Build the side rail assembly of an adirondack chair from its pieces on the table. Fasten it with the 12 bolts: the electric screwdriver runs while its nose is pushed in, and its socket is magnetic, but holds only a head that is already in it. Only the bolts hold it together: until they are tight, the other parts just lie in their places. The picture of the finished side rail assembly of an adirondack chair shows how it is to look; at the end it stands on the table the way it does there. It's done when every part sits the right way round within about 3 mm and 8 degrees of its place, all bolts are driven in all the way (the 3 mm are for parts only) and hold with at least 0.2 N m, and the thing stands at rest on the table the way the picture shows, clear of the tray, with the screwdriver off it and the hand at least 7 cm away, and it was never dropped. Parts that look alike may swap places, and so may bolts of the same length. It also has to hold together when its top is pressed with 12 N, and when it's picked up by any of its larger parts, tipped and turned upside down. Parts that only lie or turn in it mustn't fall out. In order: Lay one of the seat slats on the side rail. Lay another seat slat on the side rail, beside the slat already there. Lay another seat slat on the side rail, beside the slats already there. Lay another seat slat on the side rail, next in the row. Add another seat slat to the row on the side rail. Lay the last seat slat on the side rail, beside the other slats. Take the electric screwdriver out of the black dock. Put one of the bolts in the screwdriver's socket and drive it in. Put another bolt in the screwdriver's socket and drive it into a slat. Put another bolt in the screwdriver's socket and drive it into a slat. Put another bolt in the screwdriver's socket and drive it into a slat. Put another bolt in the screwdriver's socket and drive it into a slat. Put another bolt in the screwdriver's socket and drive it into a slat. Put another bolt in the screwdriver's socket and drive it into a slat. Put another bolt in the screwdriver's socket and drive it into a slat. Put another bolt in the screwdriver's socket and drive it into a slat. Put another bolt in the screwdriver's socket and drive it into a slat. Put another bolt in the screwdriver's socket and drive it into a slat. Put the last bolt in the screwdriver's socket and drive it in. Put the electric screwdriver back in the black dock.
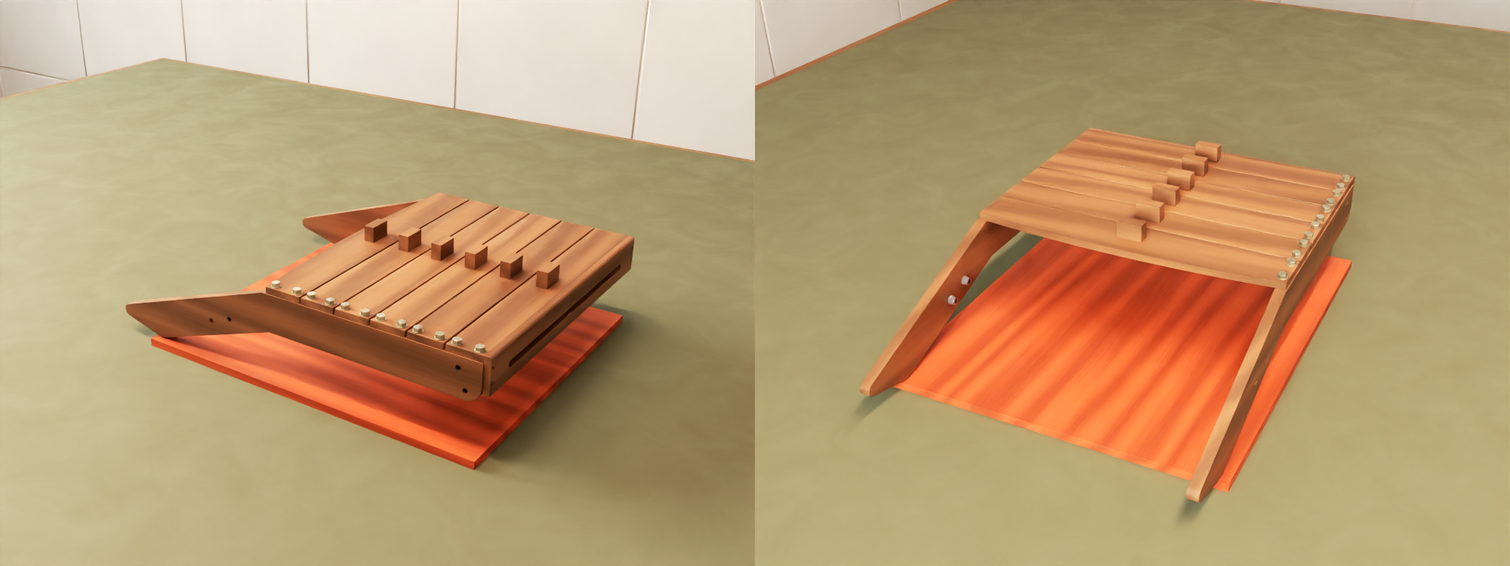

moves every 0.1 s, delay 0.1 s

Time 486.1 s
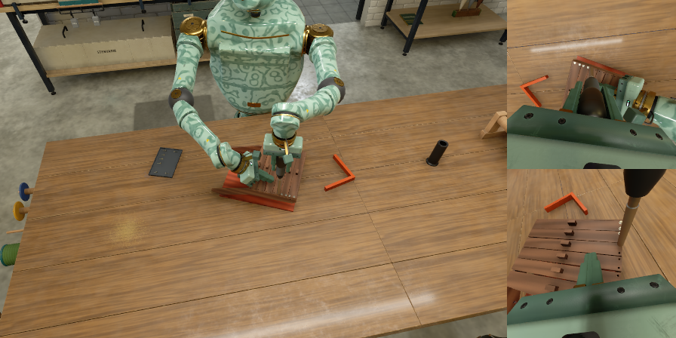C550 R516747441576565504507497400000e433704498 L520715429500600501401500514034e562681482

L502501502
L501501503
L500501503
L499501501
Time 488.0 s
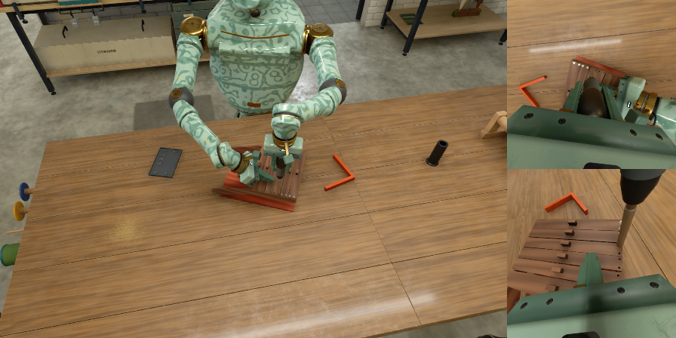C550 R516747441576565504507497400000e433704498 L520717430500600500401500513034e563683482

L501506501501502500500
hold
L501507500
hold
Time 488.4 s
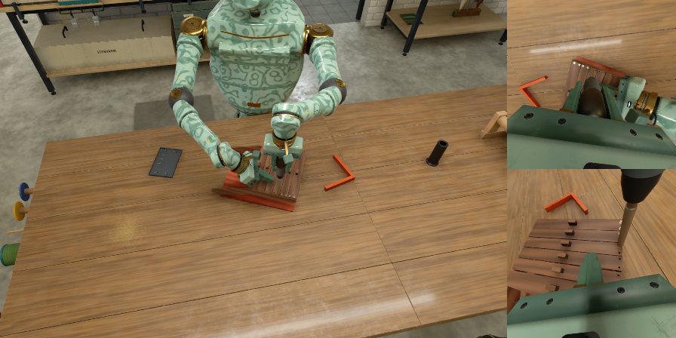C550 R516747441575565504507497400000e433704498 L520717430500600500401500514034e563683482

hold
hold
hold
hold
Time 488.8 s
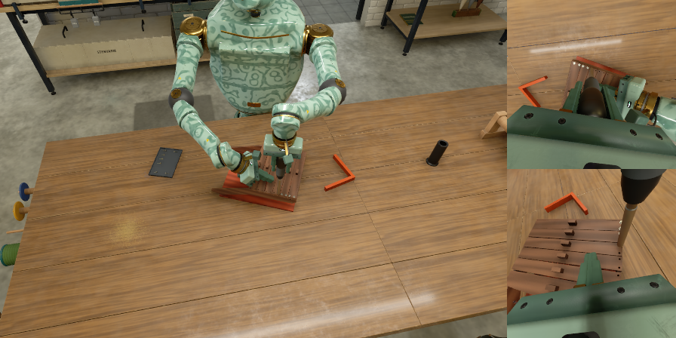C550 R516747441576565504507497400000e433704498 L520717430500600500401500514034e563683482

hold
hold
hold
L501506501
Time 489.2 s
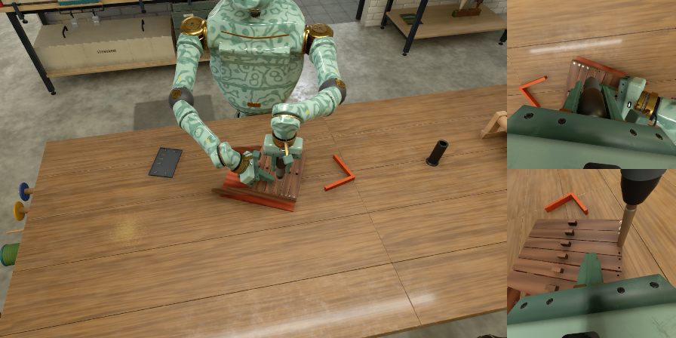C550 R516747441576565504507497400000e433704498 L520717430500600500401500514034e563683482

hold
hold
L501506500
L501507500
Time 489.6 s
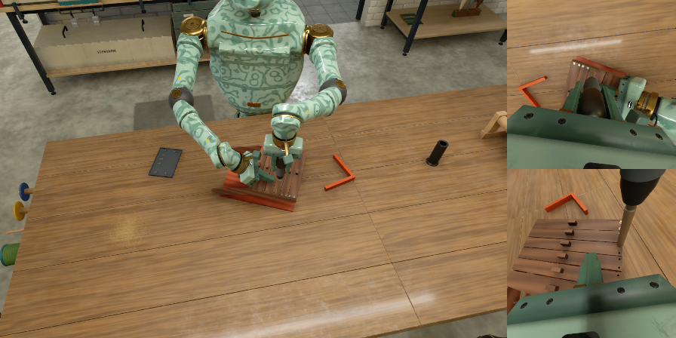C550 R516747441575565504507497400000e433704498 L520717430500600500401500514034e563683482

hold
L501506501
hold
hold
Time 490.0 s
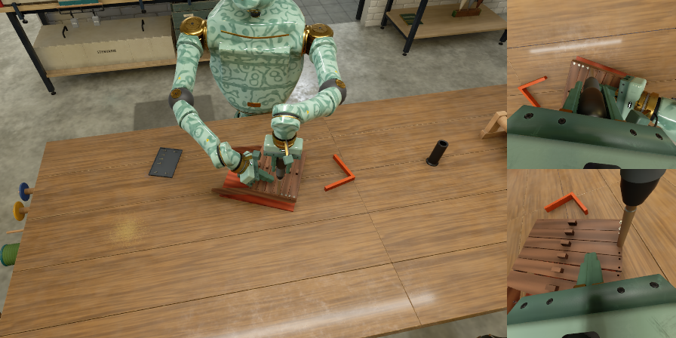C550 R516747441575565504507497400000e433704498 L520717430500600500401500514034e563683482

hold
hold
L501506500
hold
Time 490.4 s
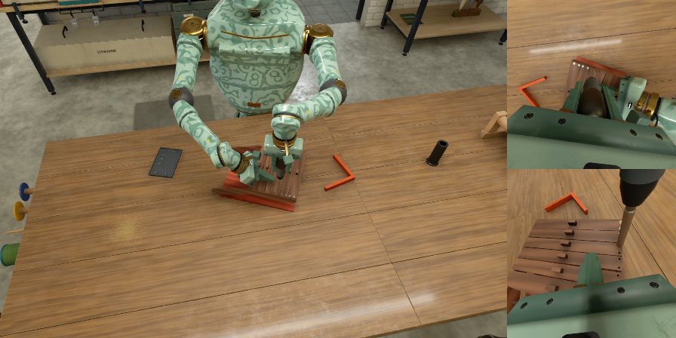C550 R516747441576565504507497400000e433704498 L520718430500600500401500514034e563683482

hold
hold
hold
hold
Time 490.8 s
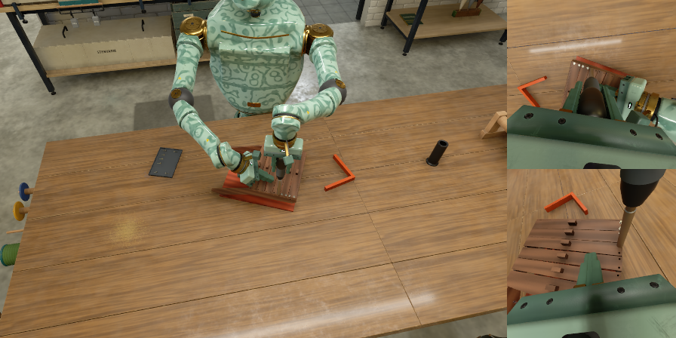C550 R516747441575566504507497400000e433704498 L520718430500600500401500513034e563683482

hold
L500506501
hold
hold
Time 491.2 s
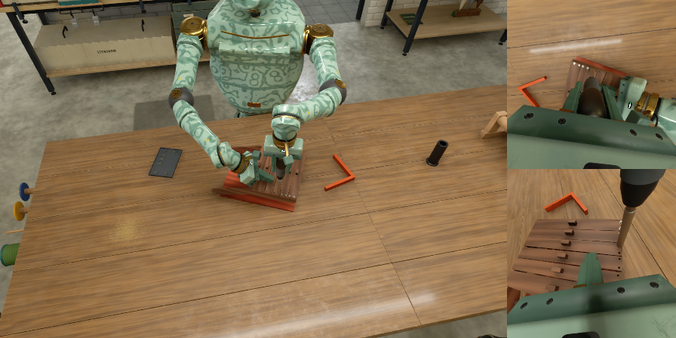C550 R516747441575566504507497400000e433704498 L520718430500600500401500514034e563683482

hold
hold
hold
hold
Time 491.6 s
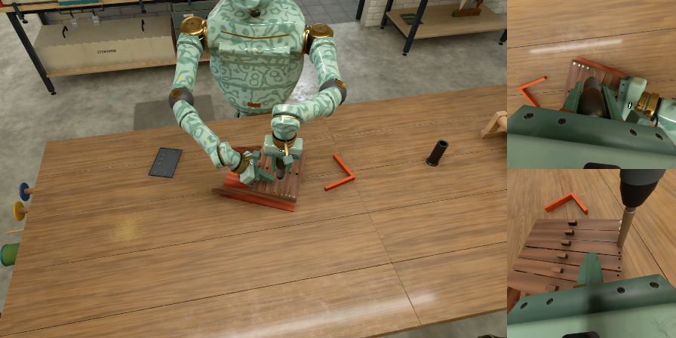C550 R516747441575566504507497400000e433704498 L520718430500600500401500514034e563683482

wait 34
L501503500
L501500500
L500497500
L500495501
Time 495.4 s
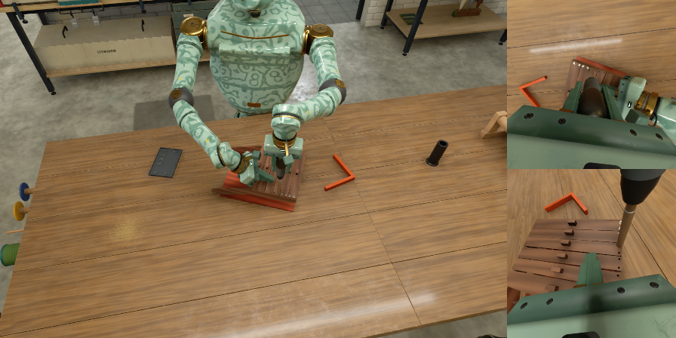C550 R516747441576565504507497400000e433704498 L520717430500600501401500514034e563683482

L501493501
R500500501 L502489501
R497492502 L501486502
R492482501 L499484501
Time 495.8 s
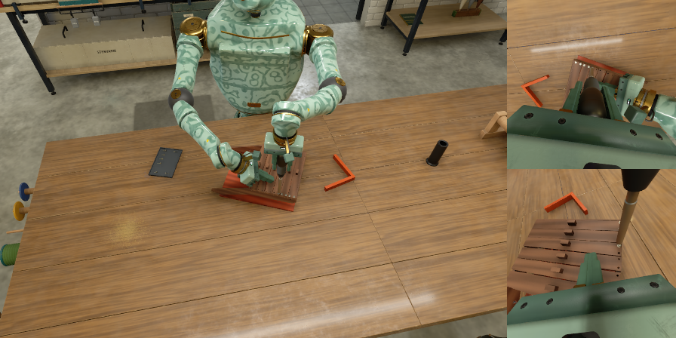C550 R516747440575566504507497400000e433704498 L520714430500600501401500514034e563681482

R481477505 L499483500
R470479510 L500483500
R461487514501501501500 L500489501
R456496518501501502500
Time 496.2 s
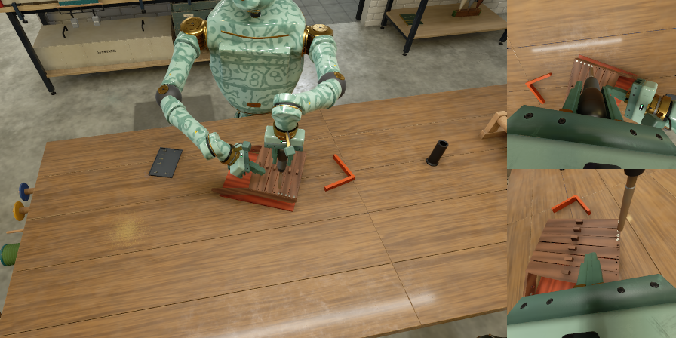C550 R505738443575566503507497400000e422701499 L520707429500600501401500514034e561676482

R454500520501500503500
R453501520501500504500
R453502519501500505500
R454502519501500505500
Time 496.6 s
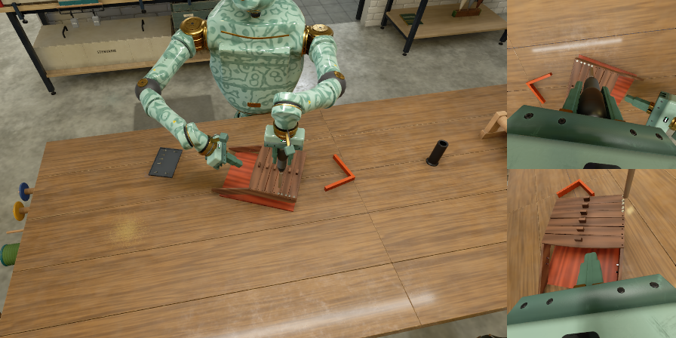C550 R485738451572570502505498400000e403699506 L520707429501600501401500514034e561675482

R453501519501500506500
R452501519502501508500e469485521
R452501519502501509500
R452500520501501510500
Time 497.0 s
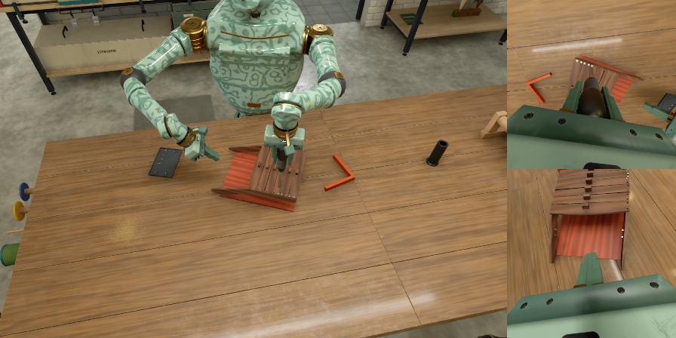C550 R464739459564577502503500400000e388695516 L520707429501600501401500514034e561675482

R452500519501502511500
R452501519502502512500
R452504519502502513500
R452507519501503514500
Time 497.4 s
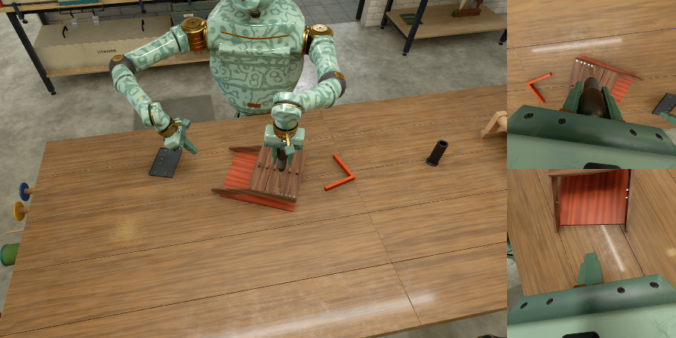C550 R443739468551586501500502400000e377689527 L520707429501600501401500514034e561675482

R452511519500503516500
R451515519501503518508
R453520517501504519500
R455525515500504520503
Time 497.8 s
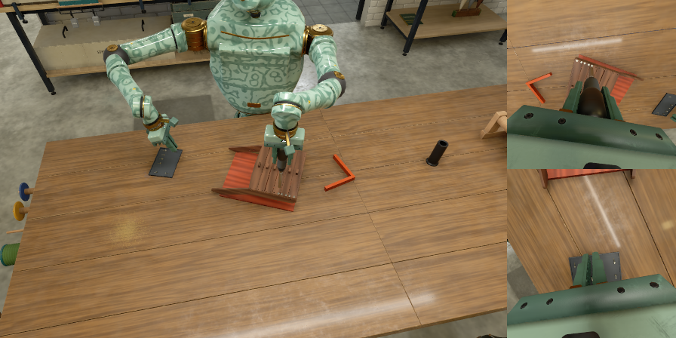C550 R424744475532595500495502400006e370685537 L520707430501600501401500514034e561675482

R461525513500504518500
R469522512499504516500
R477517510499502513500
R485511507500501508500
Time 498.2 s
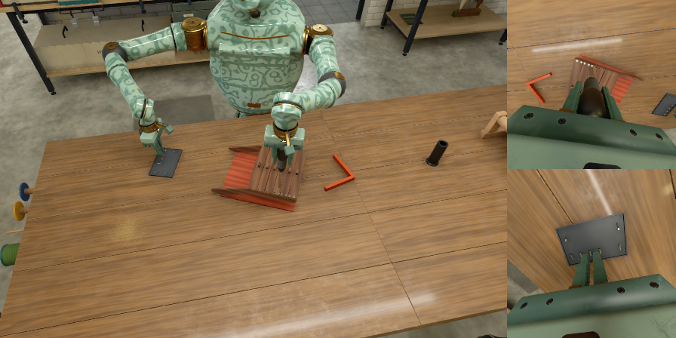C550 R406756481504600498488499401008e367685543 L520707429501600501401500514034e561675482

R492505503500501504500
R497501501500500502505
hold
R501499501500500500497
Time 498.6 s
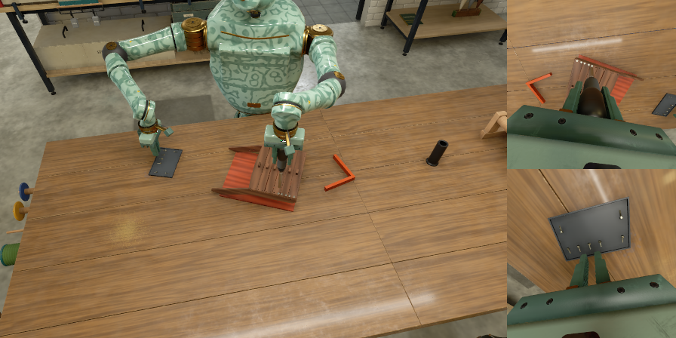C550 R403758482498600498487498401013e367686544 L520707429501600501401500514034e561675482

hold
hold
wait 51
R500503500
R500511500
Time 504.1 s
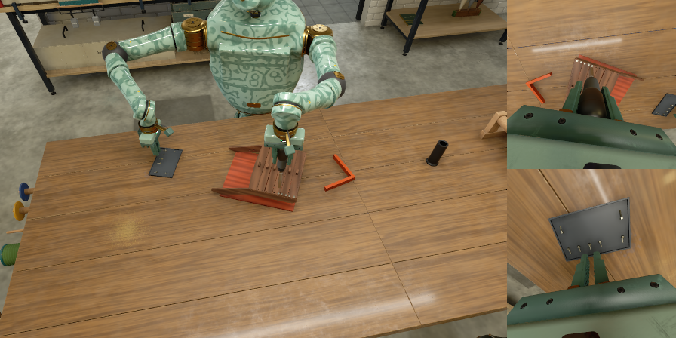C550 R403758482498600498487498401010e367686544 L520707429501600501401500514034e561675482

R500517501
R500516501500499500500
R501513501
R501510502
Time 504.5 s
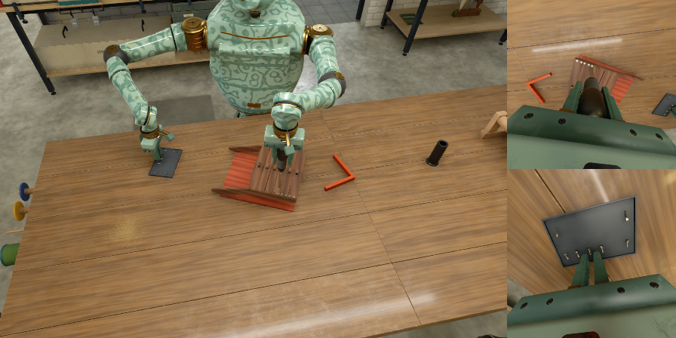C550 R403765482498600499488498401010e368688543 L520707429501600501401500514034e561675482

R500507502
hold
hold
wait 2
R500499501500500500497
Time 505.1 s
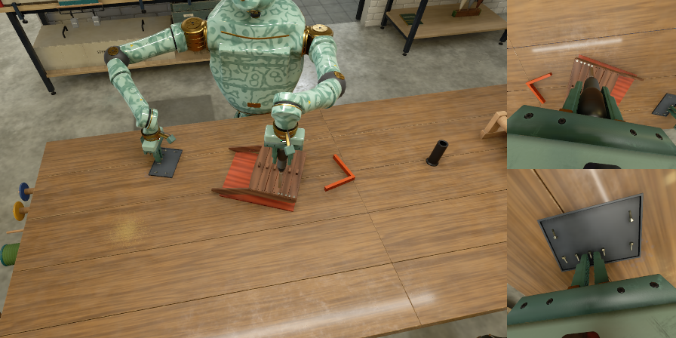C550 R403768483498600499488498401010e368689543 L520707429501600501401500514034e561675482

hold
R500500500499500500497
hold
hold
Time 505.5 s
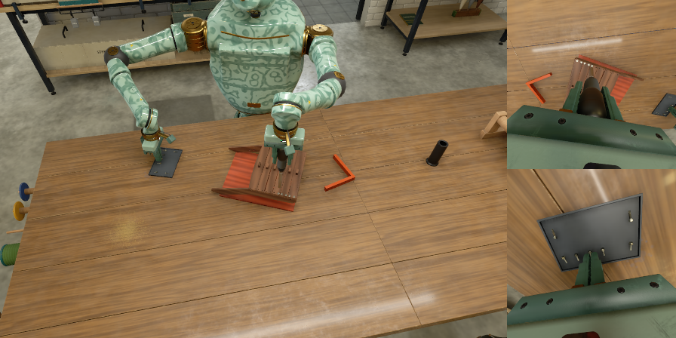C550 R403768482498600498488498401001e368689543 L520707429501600501401500514034e561675482

hold
hold
R500499501500500500508
hold
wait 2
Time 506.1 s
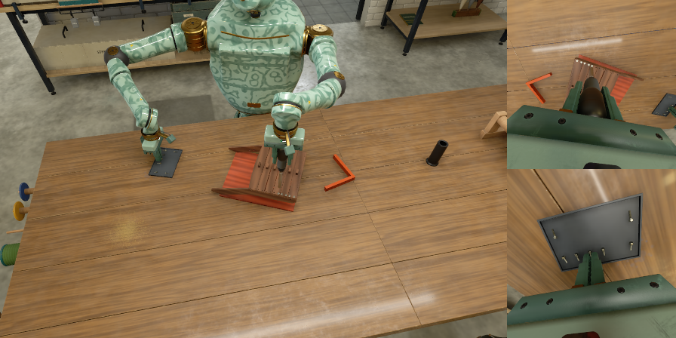C550 R403767483498600498488498401002e368689543 L520707429501600501401500514034e561675482

R500500501500500500508
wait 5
R501493501 L496498504
R501484501 L490498510500499500500
R504476501500500498500 L482498518500498500500
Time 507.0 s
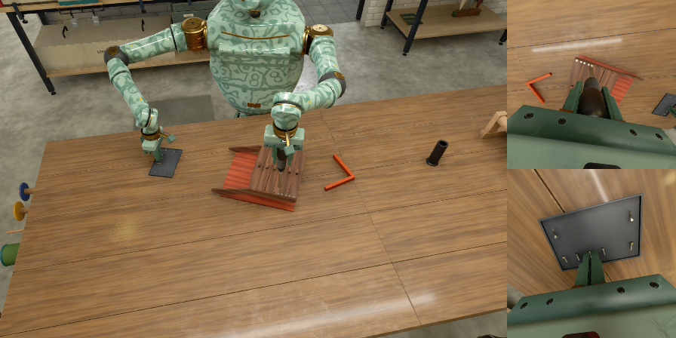C550 R403767483498600498488498401002e368689543 L519707430501600501401500514034e561675482

R510472502501499496500e498488502 L474498525500497501500
R520470503501498490500 L469498529500497500500
R531469503501497483500 L467499532500497500500
R536477504501497477500 L465498534500497501500
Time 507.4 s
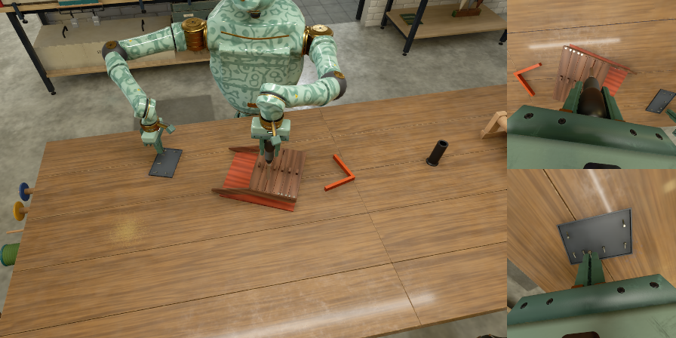C550 R408755483506600498489499401002e367685545 L509707440501600501401501510034e561675482

R539489505501496472500 L465498535501497501500
R537495505501496469500 L464498535501497500500
R533496504500496468500 L463497534500496500500
R529497503500497468500 L463497534500496500500
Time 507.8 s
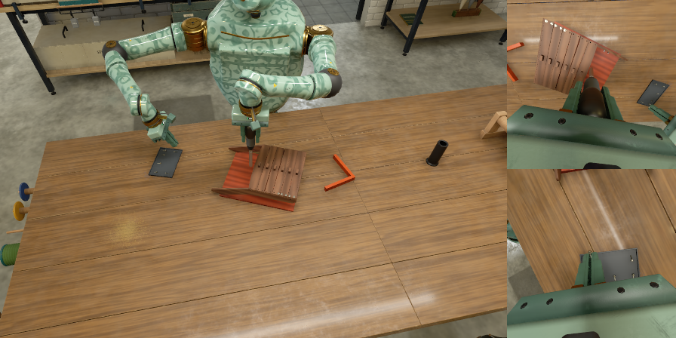C550 R425748485544590502496504400002e366687547 L493707455500600501400500505034e556672483

R527498503500498469500 L465498534500497500500
R524499502499498469500 L466498535500497501500
R521499502498498469500 L466499534501497501500
R520500501498498469500 L466499534501497500500
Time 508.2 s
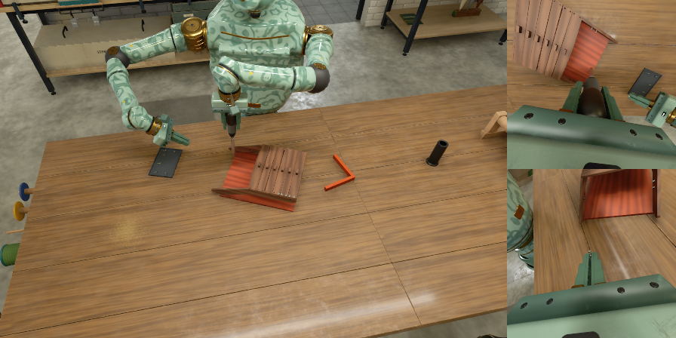C550 R437747486579561505503504400002e366694548 L477707470500600501400500500034e546669484

R519502501499499469500 L465499534500497500500
R523503502499500473500e512526491 L466498533500497500500
R530504503499500480500 L467498532500497500500
R530503504499500489500 L475502526500498501500
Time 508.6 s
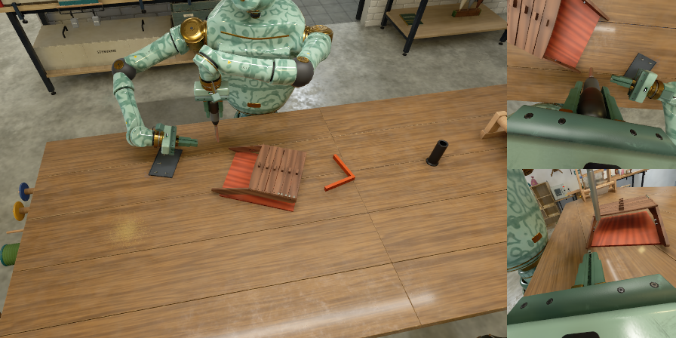C550 R446747487598520506506499400002e371705545 L462707485501600501400501495034e533665489

R524502504 L485507516500499501500
R515501502 L493507508500499501500
R506500501
hold
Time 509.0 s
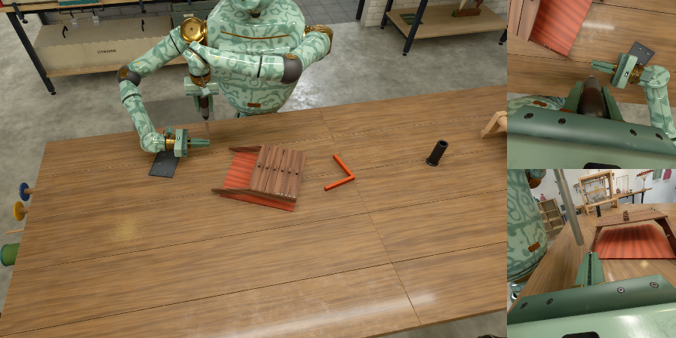C550 R457749488599511506506498400002e374711543 L454709493500600501400500492034e526666492

hold
hold
hold
Re502509505
Re504517510
